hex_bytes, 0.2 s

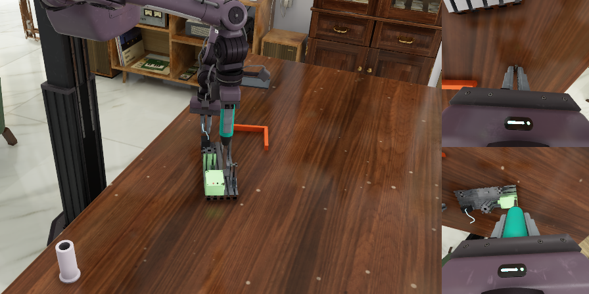R 42 614 1064, 0 100 -1, 9 -1 -100, 36. L -17 860 1444, 0 100 0, -99 0 12, 8. Base. Camera 873, 2 54 84, 100 -4 0

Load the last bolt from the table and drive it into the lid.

800800800800800800C2F80180080681680F809E66800800800
